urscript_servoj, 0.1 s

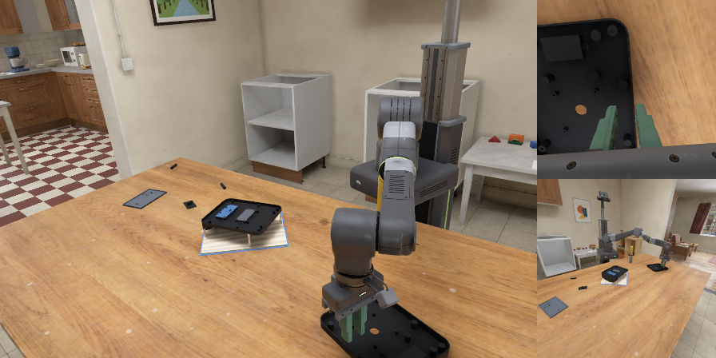R joints -40 81 17 0 82 -49, 689 444 61, -1 1 -100, 100 -1 -1, 22. Torso joints 449. Base. Camera 1079 844 630, -46 -79 -40, -85 53 -8
servoj([-0.6969, 1.4103, 0.3026, 0.0005, 1.4295, -0.8637])
rq_move(205)
set_torso([0.449])
set_base([0.000, 0.000, 0.0000])

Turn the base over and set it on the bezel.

servoj([-0.6943, 1.4189, 0.2932, -0.0001, 1.4279, -0.8646])
